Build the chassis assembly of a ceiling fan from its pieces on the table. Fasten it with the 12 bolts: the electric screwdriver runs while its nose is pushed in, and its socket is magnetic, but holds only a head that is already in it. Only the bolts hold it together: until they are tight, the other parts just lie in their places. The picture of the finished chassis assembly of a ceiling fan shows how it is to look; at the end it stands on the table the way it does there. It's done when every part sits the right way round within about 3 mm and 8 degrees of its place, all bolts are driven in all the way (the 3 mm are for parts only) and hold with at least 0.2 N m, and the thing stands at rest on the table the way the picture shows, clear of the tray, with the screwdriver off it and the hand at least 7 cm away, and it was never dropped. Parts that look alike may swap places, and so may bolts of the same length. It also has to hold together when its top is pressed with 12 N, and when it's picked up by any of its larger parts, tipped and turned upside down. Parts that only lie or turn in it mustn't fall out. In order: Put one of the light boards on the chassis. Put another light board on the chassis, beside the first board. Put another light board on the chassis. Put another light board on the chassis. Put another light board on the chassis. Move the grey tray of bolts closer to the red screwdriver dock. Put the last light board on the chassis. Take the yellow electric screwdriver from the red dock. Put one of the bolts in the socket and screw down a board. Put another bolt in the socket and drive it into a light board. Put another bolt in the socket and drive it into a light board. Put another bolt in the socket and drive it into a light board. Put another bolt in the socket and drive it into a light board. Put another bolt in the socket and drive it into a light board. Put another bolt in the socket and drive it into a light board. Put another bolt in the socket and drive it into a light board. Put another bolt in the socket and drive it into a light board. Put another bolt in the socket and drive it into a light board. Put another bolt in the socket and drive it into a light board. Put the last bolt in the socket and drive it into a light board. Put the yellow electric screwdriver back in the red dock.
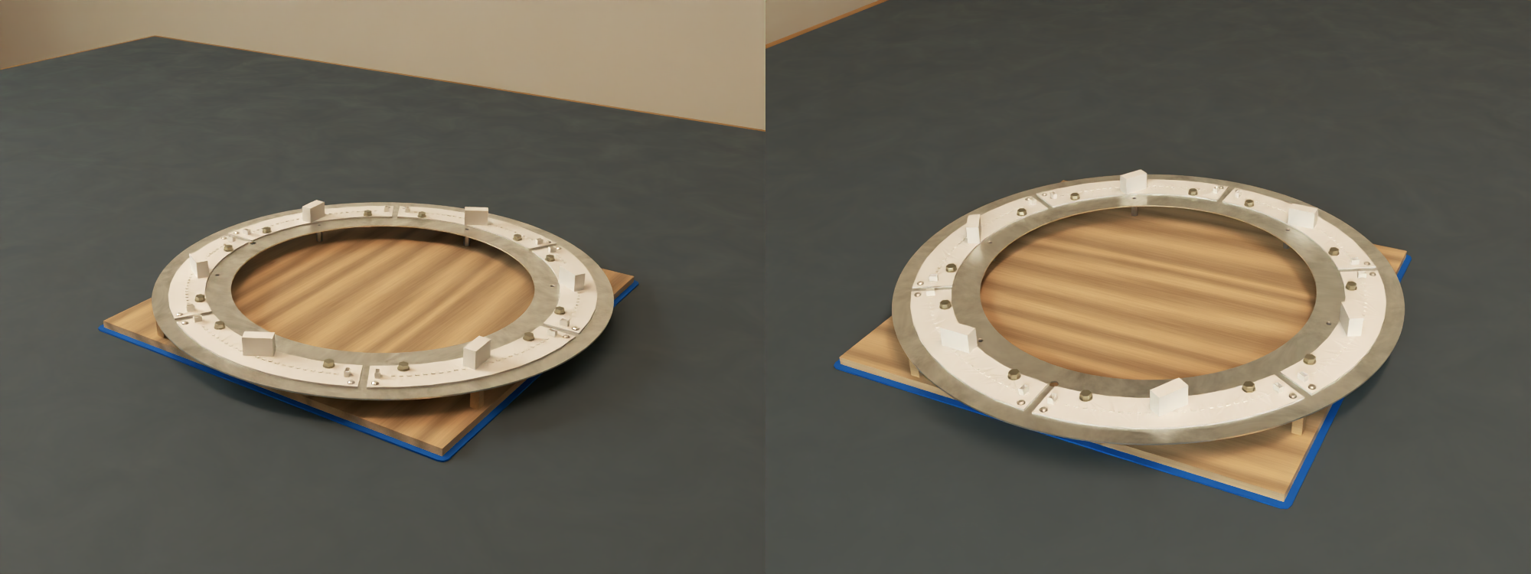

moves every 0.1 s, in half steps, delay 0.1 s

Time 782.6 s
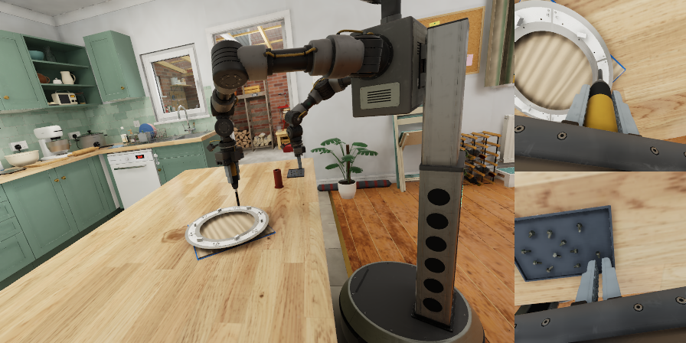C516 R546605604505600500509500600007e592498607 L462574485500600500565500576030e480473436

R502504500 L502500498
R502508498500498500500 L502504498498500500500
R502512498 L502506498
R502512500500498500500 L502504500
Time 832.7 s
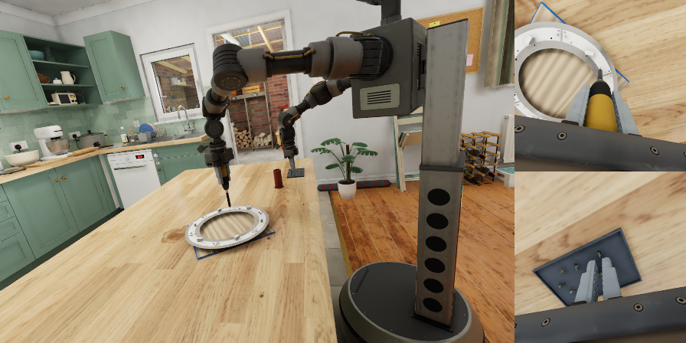C516 R535605600505600498541500591008e585503597 L452573486501600499564500577030e480474441

hold
hold
hold
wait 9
R502504500 L500500500500500502500
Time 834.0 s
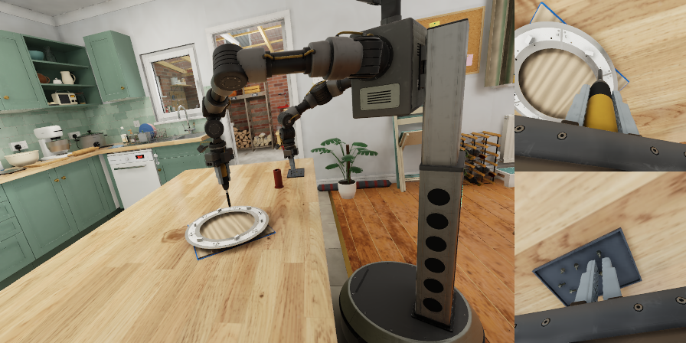C516 R535605600505600498541500591008e585503597 L452573486501600499564500577030e480474441

R502508502 L500504502
R500512502 L500504502
R500512502 L500502502
R500510500 L500502500
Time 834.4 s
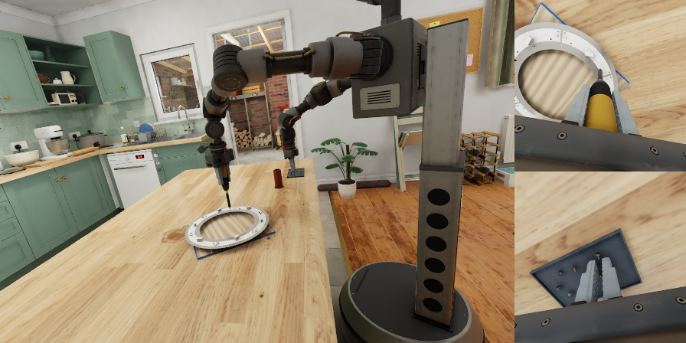C516 R535606600505600498541500591008e584505596 L452574486500600499564501577030e480475441

L500502500
hold
R502500500500500500503 L502500500
R502500500500500500503
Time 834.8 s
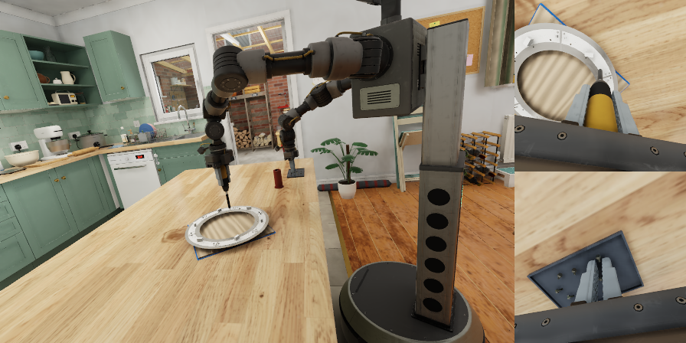C516 R535608600505600498541500591008e584506595 L452575487500600499564500577030e480475442

R502500500500500500503 L502500502
R500500500500500500496 L500498502
L498498500
R498500500
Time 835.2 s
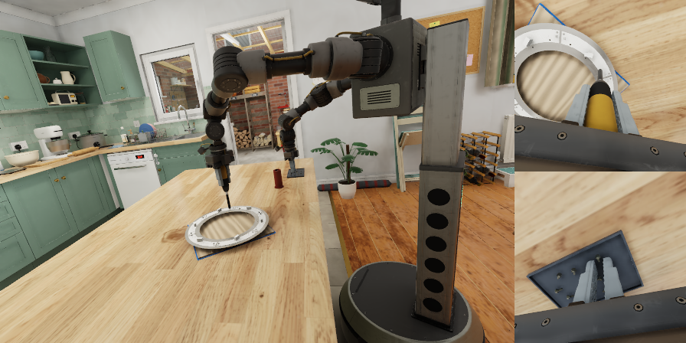C516 R535608600505600498541500591011e584506595 L452576487500600499564501577030e480476442

R498500502 L502498498
R498500502
hold
hold
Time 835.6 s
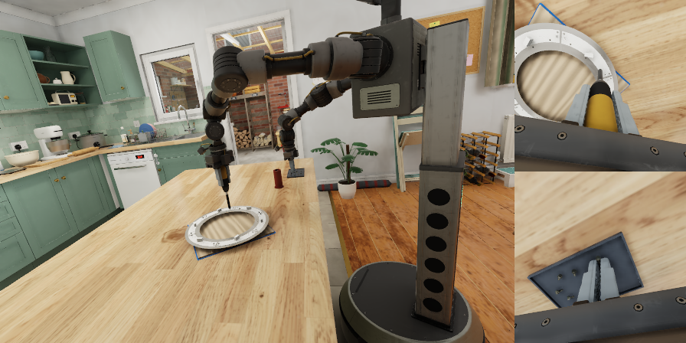C516 R535608600505600498541500591004e584506595 L452576486500600499564500577030e480476441

R500500502500500500495
hold
hold
hold
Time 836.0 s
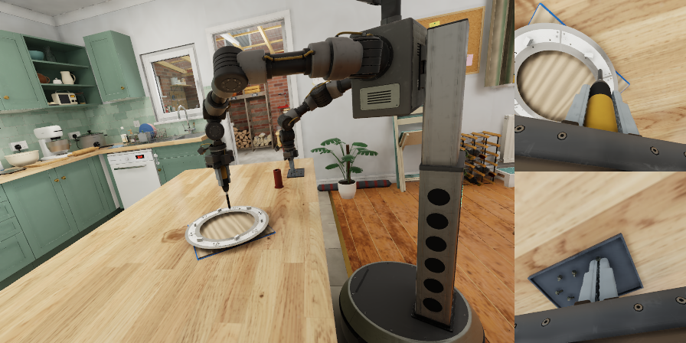C516 R535608600505600498541500591002e583506594 L452576486500600499564500577030e480476442

hold
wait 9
R502496498 L500500500
R502490498 L500504498
R502484496498492506500 L500506498
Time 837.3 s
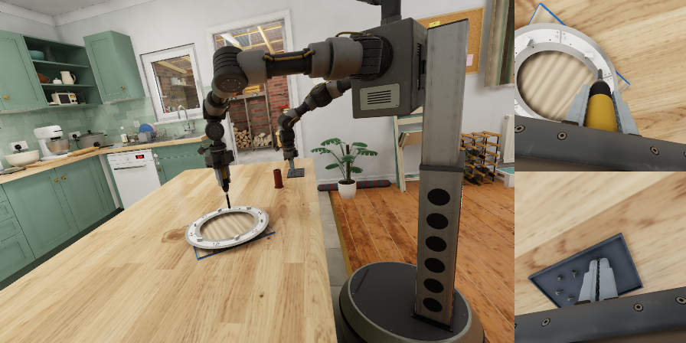C516 R535608600505600498541500591002e584506595 L452576486500600499564500577030e480476442

R502480492494480512500 L500506498
R501480484487464519500 L502508500
R499486474483450529500e553476562
R497490468482442537500 L502506500498500500500
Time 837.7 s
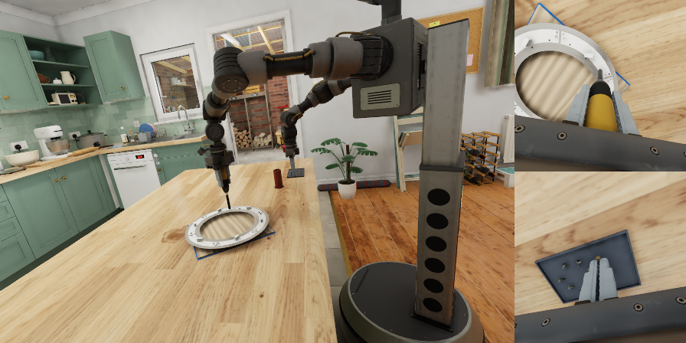C516 R535604597495600492522509597002e592500607 L452577487500600500564500577030e480476442

R497490466486440541500 L500508500
R499490466488438546500 L500508500
R497488468492440548500 L500506500
R497490470496444550500
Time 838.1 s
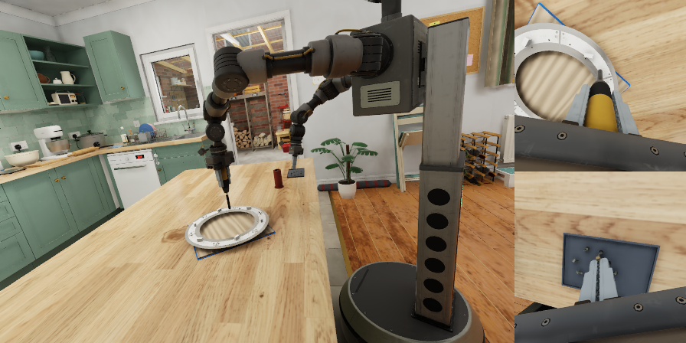C516 R535602591475594478479517596002e602499615 L452577487500600499564501577030e480476443

R497490470498450548500
R499492476500460540500
R501496486501474528500
R500498492501486516500 L500508498
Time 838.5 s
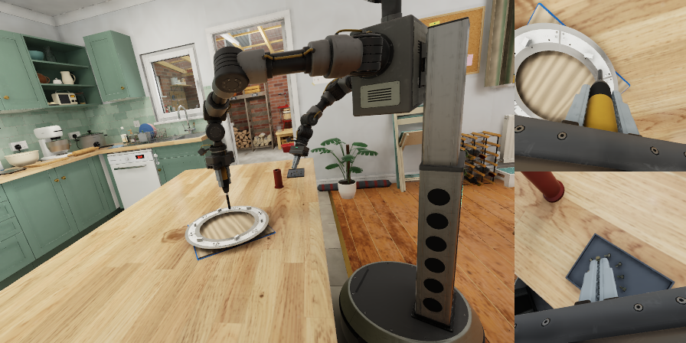C516 R534599585455581463439503580002e614503622 L452577487500600499564501577030e480476443

hold
hold
hold
hold
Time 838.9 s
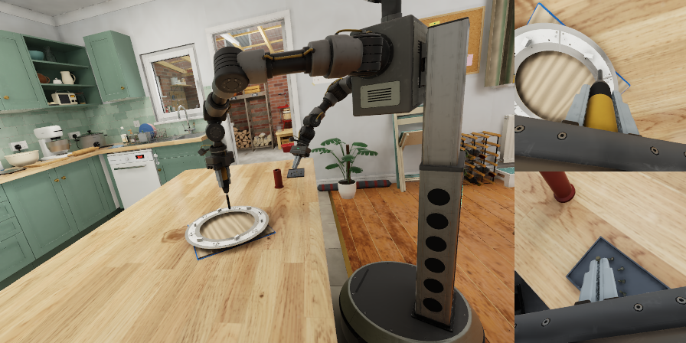C516 R535599584452579461436499577002e615503623 L452577487500600499564501577030e480476443

R498500500
L500508500
hold
hold
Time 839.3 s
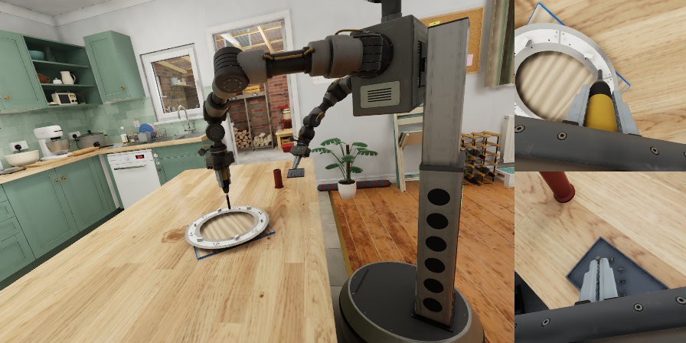C516 R534599584452579461436499577002e615503622 L452577487500600499564501577030e480476443

hold
hold
L500508498
hold
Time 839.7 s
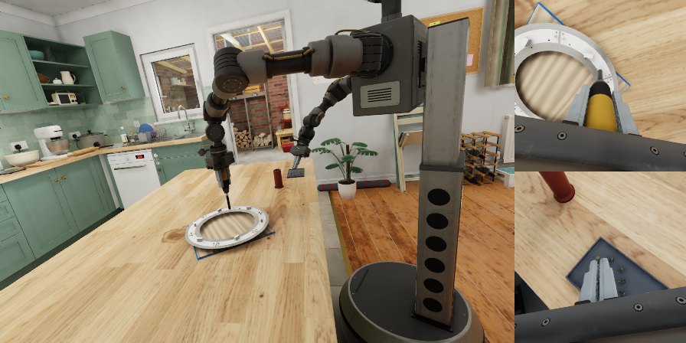C516 R534599584452579461436499577002e615503622 L452577487500600499564501577030e480476443

hold
hold
hold
L500508498
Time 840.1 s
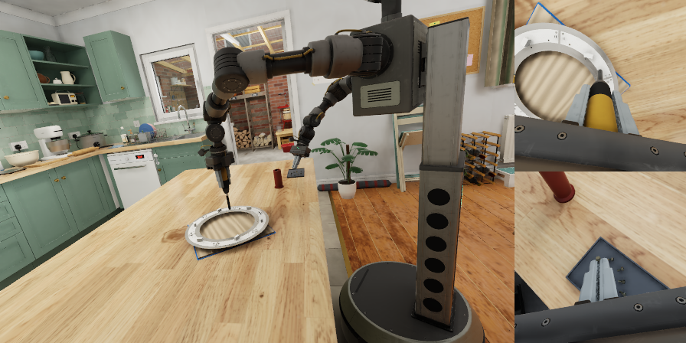C516 R534599584452579461436499577002e615503622 L452577487500600499564501577030e480476443

hold
L500508498
hold
L500508498
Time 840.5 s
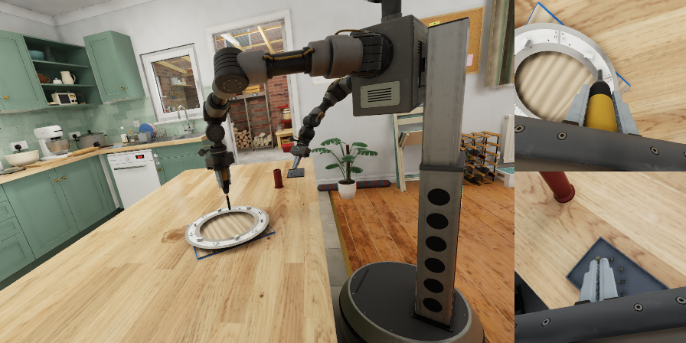C516 R534599584452579461436499577002e615503622 L452578487500600499564501577030e480476443

hold
hold
hold
hold
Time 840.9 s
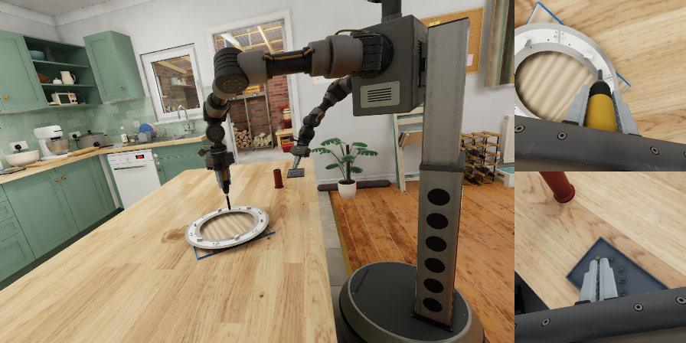C516 R534599584452579461436499577002e615503622 L452578487500600499564501577030e480477443

hold
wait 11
L500506498
L500500498
L500492500
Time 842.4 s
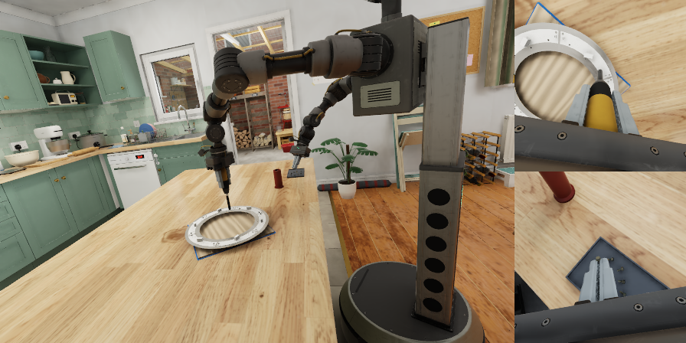C516 R534599584452579461436499577002e615503622 L452578487500600499564501577030e480476443

L502478502
L503464516500500498500
L508460538502500496500
L517470561504500494500
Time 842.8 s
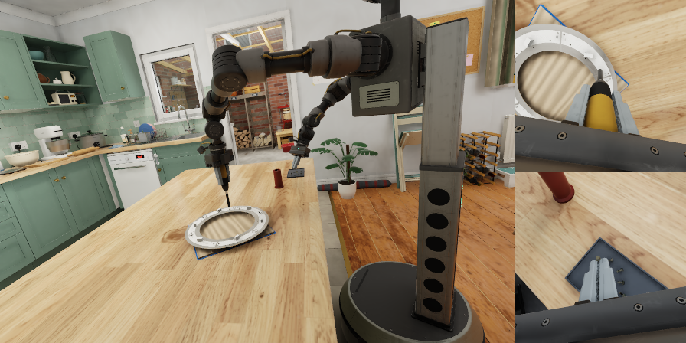C516 R534599584453579461436499577002e615503623 L452573489501600499564500577030e480473444

L522482585508500492500
L528492595508500490500
L536496600510500488500
L542496598513500487500
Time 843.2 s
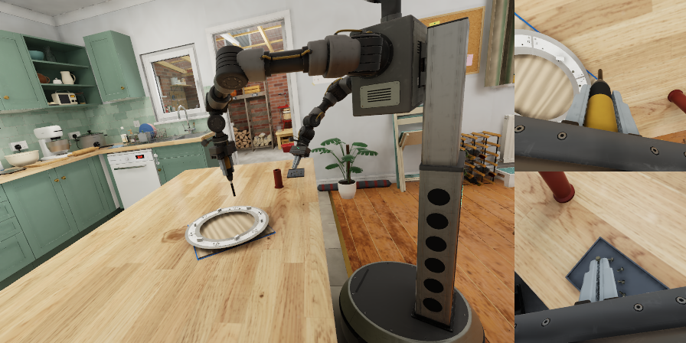C516 R534599584452579461436499577002e615503622 L456569505506600504564493577030e481474454

L544494592513500487500
L546494588513500487500
L552496588510500488500
L556498586510500488500
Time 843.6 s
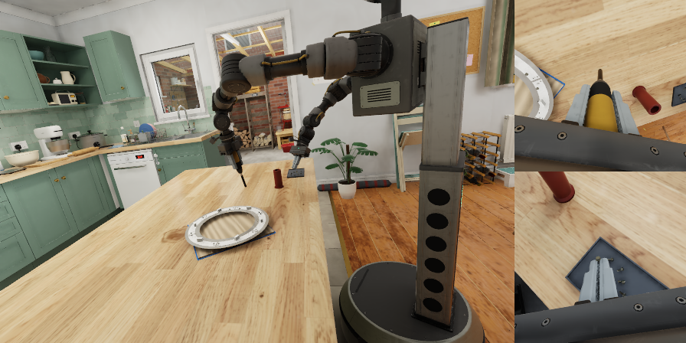C516 R534599584452579461436499577002e615503622 L467569528518597514562478575030e484478469

L563498583510500488500
L567498577513500487500
L573498575515500485500
L577496571515500483500
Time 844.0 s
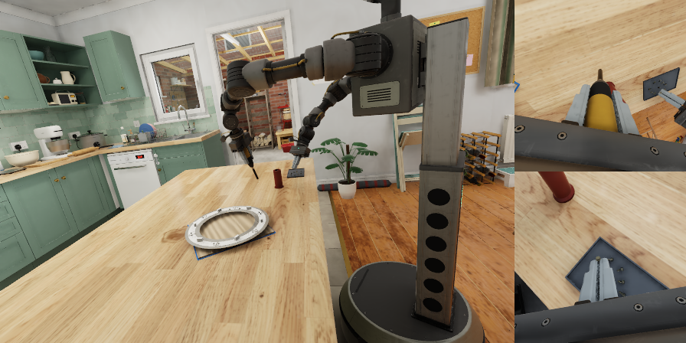C516 R534599584452579461436500577002e615503622 L479569543525595520560468573030e486481475

L585496568515500483500
L586496560513500485500
L586496554513502487500
L584498550510500488500e507522516
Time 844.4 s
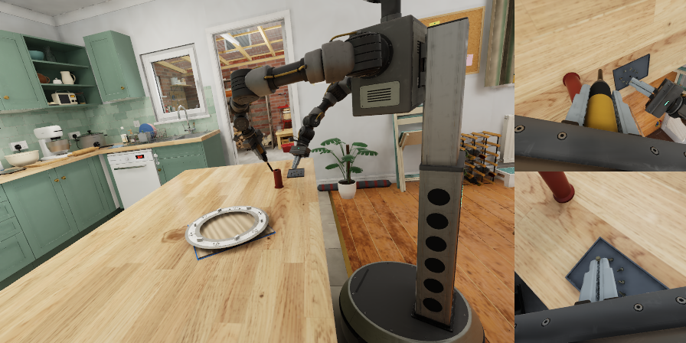C516 R534599584452579461436500577002e615503622 L497569558537588530555454569030e488487480

L582502547508500490500
L574506543506500492500
L553512534504500494500
L533514521
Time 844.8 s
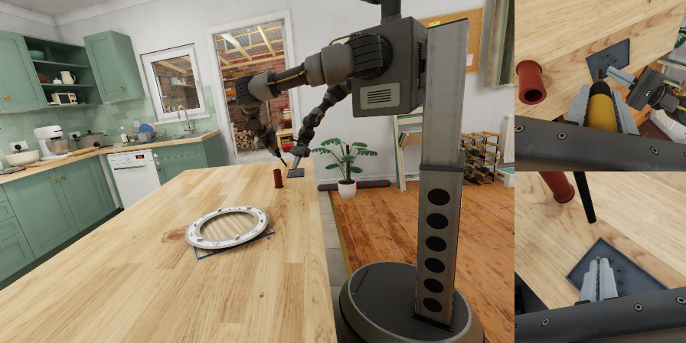C516 R534599584452579461436499577002e615504623 L514569569543583535552446566030e491492485

L516514511502500498500
L506508504
hold
L502500500
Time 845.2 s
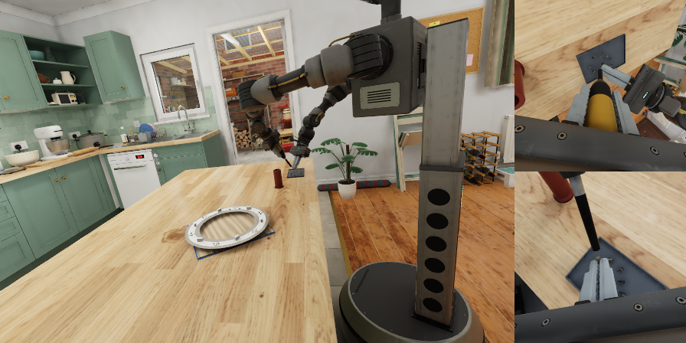C516 R534599584452579461436499577002e615504623 L519572572544582536551444565030e492495487

hold
hold
hold
hold
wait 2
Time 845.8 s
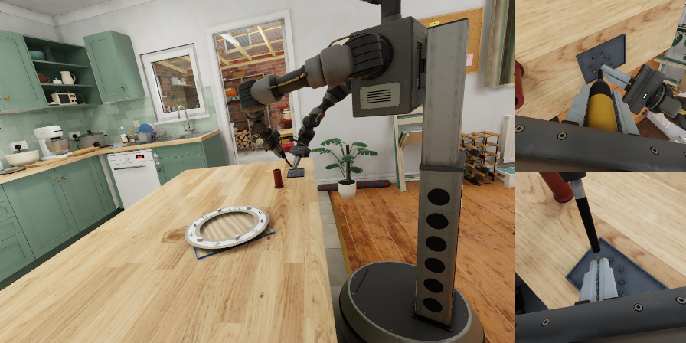C516 R534599584452579461436500577002e615504623 L519573572544582536551444565030e493495487

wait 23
L502498500
L504500502
L506504504
L508506504
L508506504
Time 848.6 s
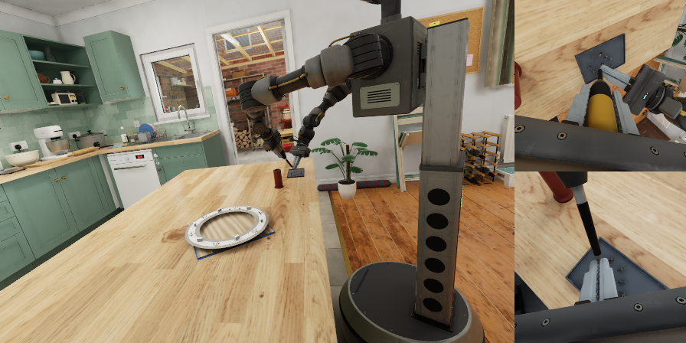C516 R534599584452579461436499577002e615504623 L520573573544582536551444565030e493496488

hold
L502502500
L504502500
L504504500
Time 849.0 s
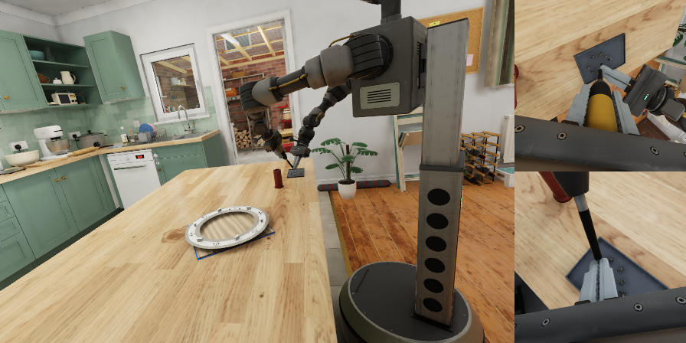C516 R534599584453579461436500577002e615504623 L521574573544582536551444565030e494497489

L504506500
L506508502
L506510502
L506508502
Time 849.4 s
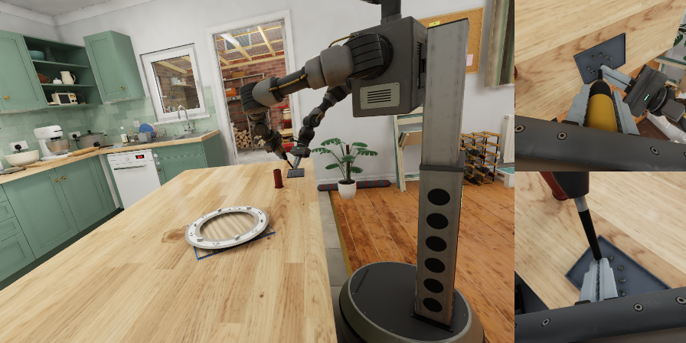C516 R535600584453580462436500577002e615504623 L521575574544582536551444565030e494497489

hold
hold
hold
hold
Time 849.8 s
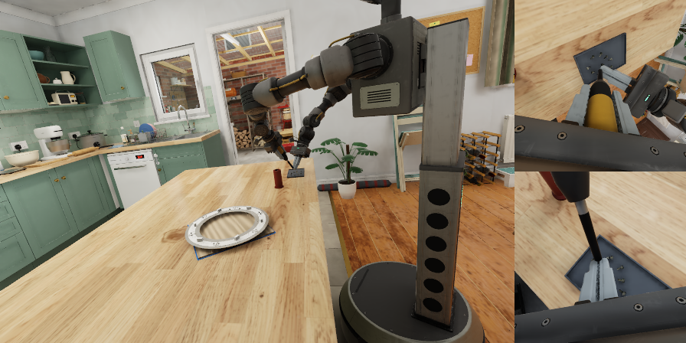C516 R535600584453580462436500577002e615504623 L522576574545582536551444565030e494498489

L502500500
L500498498
hold
hold
R498494498
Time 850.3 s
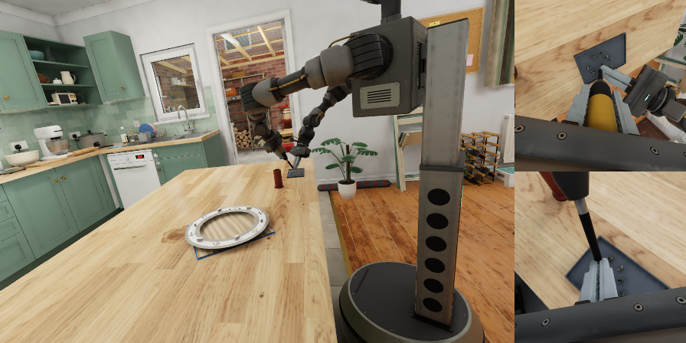C516 R535600584453579462436500577002e615504623 L521575574545582536551444565030e494498489

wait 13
L500500500
R498496498498500502514 L500496498
R498496498498500502511
L500498500
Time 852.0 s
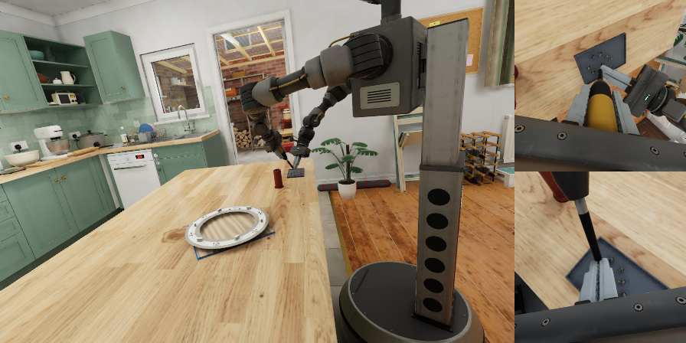C516 R534599584453579461436500577002e615504623 L521575573544582536551444565030e494497489

hold
hold
hold
R502502500500502498500
R500502500498510492500 L496492496
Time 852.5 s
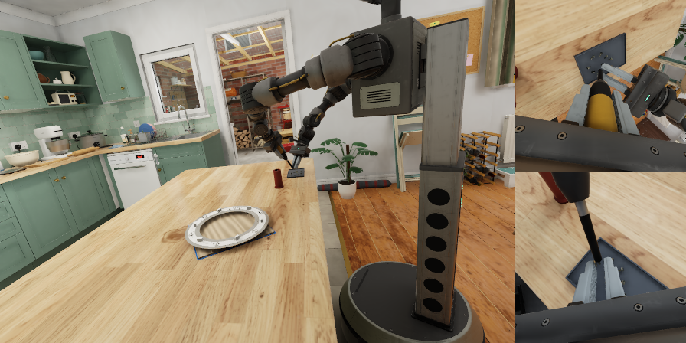C516 R534599584452579461436500577013e615504623 L521575574544582536551444565030e494497489

R498504498493522482500 L488486492
R496506498489542468500 L469482481500500502500
R496510498486560453500 L447480468498500504500
R494510496486570449500 L426486457496500506500
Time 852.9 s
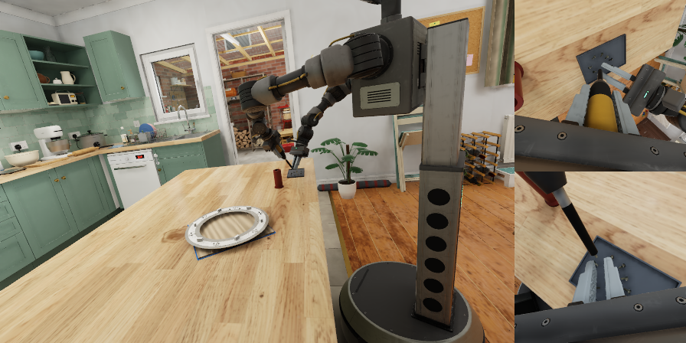C516 R534600584457583465452512587013e612504621 L518573572544582536551444565030e492495487

R494510496488576449500e447498466 L410492452494500508500
R496508496492580452500 L408498452492500508500
R496508498496582454500 L406496452492500510500
R496508500500584456500 L408496446490500512500
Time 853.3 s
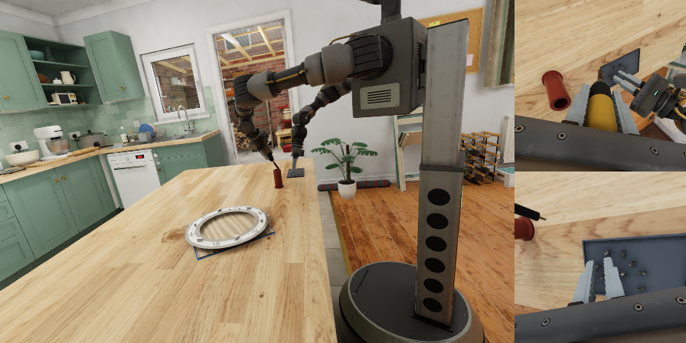C516 R532602583476594478521528594013e599504612 L497571560539587532554451568030e489489481

R496508500504586458500 L406494438489500514500
R494506498510584462500 L409492432489500514500
R494506496511576468496 L413490430489498514500
R496504496511558476500 L417490428489500514500
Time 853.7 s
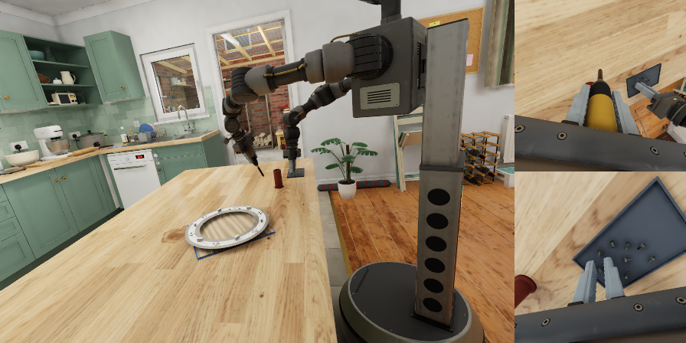C516 R532604583492599489573513567013e590507602 L480570549531591525558460571030e487484479

R498502498509540484500 L421494425487500513500
R500500500504520494500 L427498421487500513500e491478478
R502500500502506498500 L429502417489500514500
L434502411489500514500
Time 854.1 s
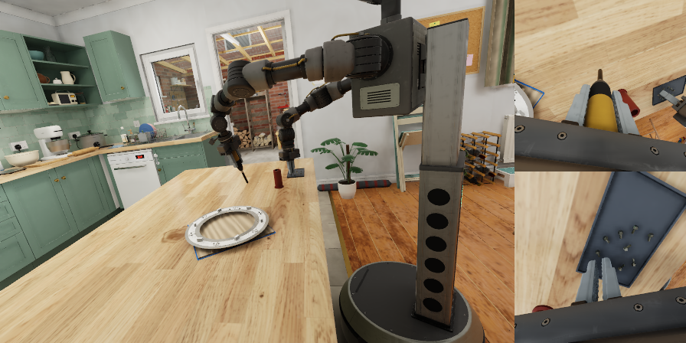C516 R531605582502600495592500540007e584508593 L462570532522596517561472574030e485480475

L436500407489500514500
R500500500 L442496406489500514500
L448490404489500514500
L450488400489500514500
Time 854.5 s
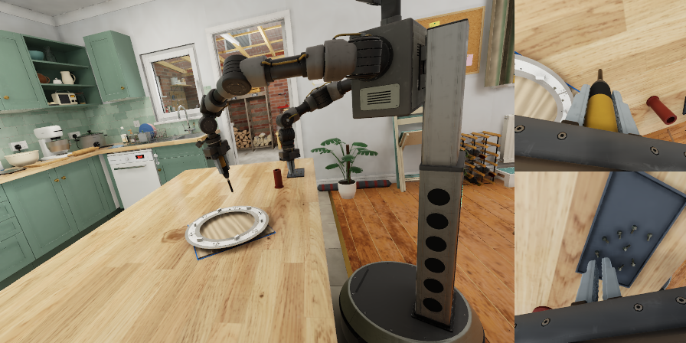C516 R531605583502600496592500540007e583509593 L448570513512599510564484576030e483477466

L450490400490500512500e490500448
L452494402492500508500
L456502406494500508500
L467510425494500506500
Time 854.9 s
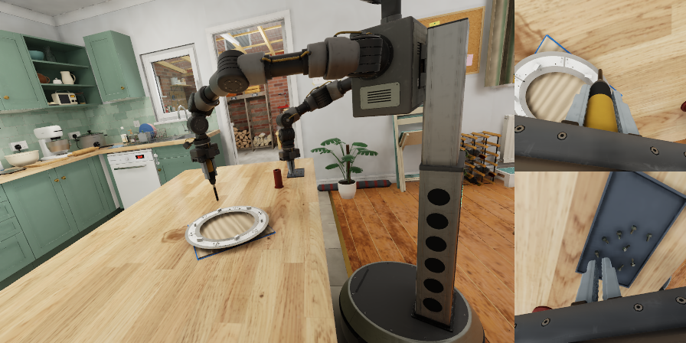C516 R531605583502600496592500540007e583508593 L436568488503600502565496576030e480476451

L478516447496500504500
L489518474498500504500
L498516492e498520492
L502508500
